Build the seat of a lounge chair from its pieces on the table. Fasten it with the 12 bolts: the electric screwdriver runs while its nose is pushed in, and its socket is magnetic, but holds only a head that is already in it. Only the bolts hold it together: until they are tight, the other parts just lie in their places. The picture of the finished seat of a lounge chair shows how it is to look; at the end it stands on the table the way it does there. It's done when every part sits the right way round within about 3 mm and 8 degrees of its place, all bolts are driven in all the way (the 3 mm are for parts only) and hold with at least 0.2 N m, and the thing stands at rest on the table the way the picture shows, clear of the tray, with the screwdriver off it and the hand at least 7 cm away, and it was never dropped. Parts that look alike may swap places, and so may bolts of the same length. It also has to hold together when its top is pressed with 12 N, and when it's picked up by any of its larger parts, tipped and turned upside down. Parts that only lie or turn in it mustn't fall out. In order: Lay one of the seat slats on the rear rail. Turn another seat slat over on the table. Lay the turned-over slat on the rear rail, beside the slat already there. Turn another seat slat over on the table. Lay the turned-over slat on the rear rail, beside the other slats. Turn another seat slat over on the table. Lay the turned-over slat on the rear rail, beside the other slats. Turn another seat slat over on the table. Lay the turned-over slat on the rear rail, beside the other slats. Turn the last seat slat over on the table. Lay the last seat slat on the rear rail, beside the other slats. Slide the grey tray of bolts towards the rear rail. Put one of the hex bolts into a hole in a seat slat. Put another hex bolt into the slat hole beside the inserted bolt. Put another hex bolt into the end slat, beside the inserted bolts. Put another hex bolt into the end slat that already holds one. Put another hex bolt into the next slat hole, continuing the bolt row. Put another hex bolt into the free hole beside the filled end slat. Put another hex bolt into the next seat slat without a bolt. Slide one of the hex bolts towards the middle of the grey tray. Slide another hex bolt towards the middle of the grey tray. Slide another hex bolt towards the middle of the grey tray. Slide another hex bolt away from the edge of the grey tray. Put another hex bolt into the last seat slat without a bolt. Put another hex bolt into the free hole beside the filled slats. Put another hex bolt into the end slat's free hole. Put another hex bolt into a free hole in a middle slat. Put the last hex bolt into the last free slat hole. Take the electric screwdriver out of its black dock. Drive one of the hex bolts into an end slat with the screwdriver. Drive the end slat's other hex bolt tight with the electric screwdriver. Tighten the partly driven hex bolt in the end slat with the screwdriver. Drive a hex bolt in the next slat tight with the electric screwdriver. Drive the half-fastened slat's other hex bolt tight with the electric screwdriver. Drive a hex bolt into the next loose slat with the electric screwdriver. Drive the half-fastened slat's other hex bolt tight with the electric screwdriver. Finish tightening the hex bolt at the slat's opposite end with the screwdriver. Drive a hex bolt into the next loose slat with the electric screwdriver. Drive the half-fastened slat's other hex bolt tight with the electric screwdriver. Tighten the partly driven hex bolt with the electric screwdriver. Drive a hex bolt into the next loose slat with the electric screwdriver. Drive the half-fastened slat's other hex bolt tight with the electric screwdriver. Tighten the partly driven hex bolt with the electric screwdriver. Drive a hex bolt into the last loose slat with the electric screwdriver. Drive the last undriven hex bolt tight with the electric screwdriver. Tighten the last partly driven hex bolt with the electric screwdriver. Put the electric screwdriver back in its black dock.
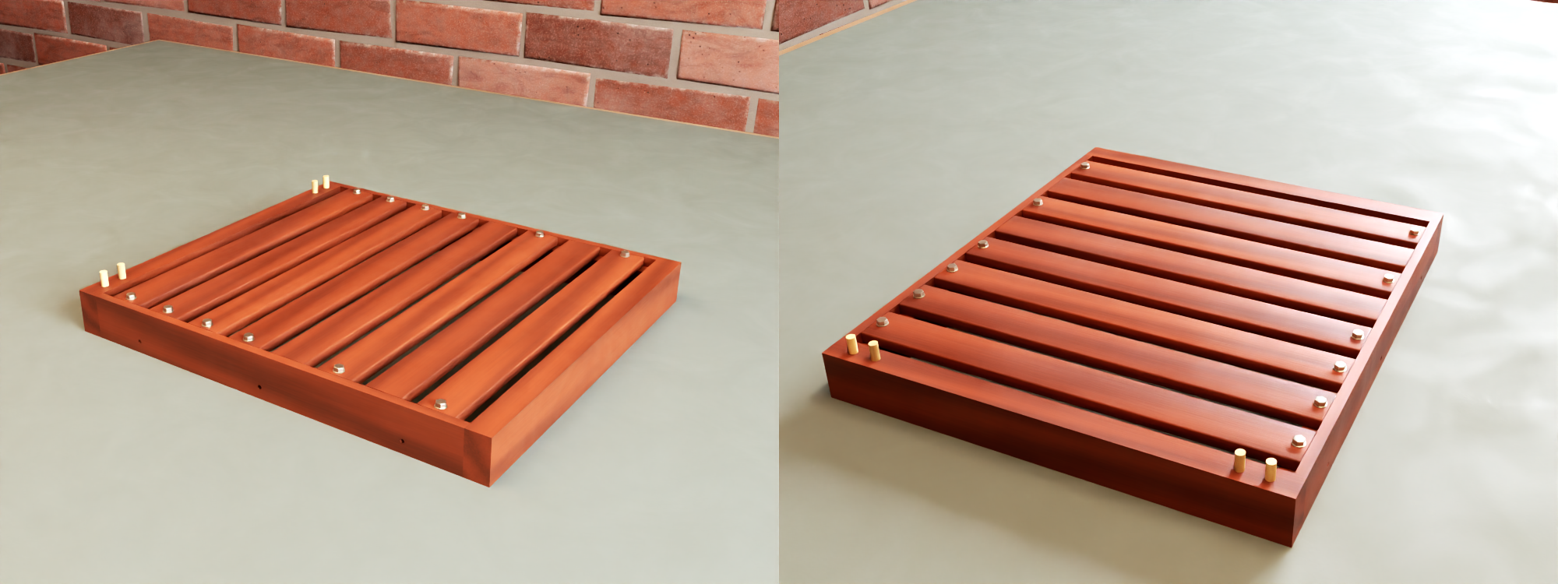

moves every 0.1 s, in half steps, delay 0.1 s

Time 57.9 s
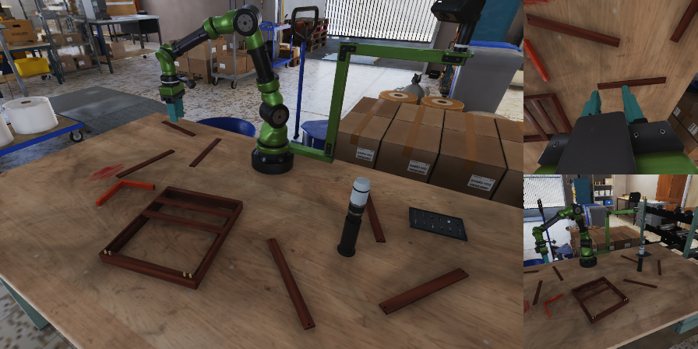C533 R419605510501600500525500597040e490518490

R472532599500522500500
R475532598500522500500
R475530593502522501500
R475530593502522501500
R478530597500522500500e431548527
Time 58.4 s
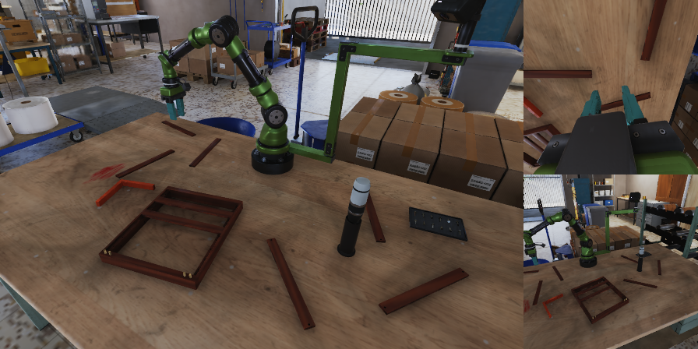C533 R411613537500600500545500589040e471526494

R483528600499522502500e430558521
R489528596501520503500e435562524
R493526589502518501500e442562528
R493524578502516501500e452562531
R493518560500512500500e464552526
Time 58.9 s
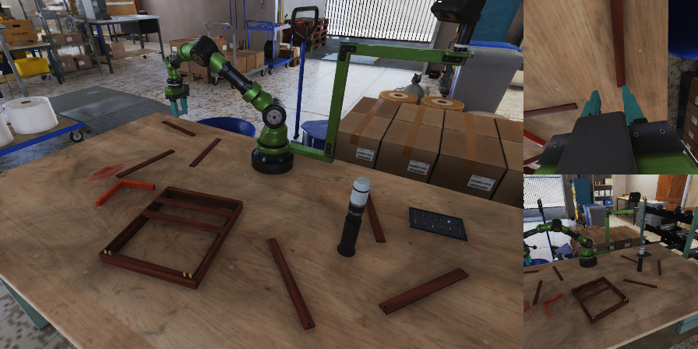C533 R408621563500600500562500579040e453542502

R496512541500508500500e476538519
R499506522
R500502509
hold
hold
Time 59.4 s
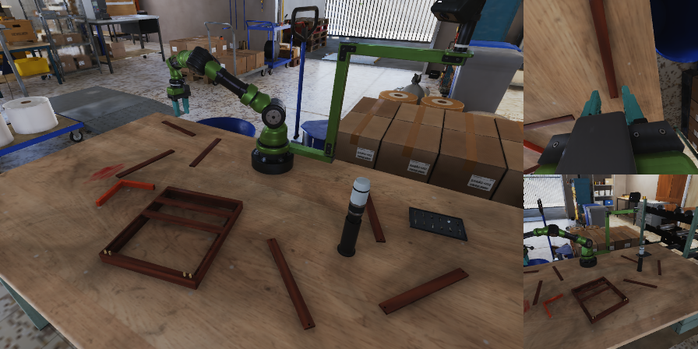C533 R407624571500600500566500576040e447550507

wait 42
R501506498500502500497e495508493
R502516496
R500534496e484524487
R499554497e473544483
R500566500e470556484
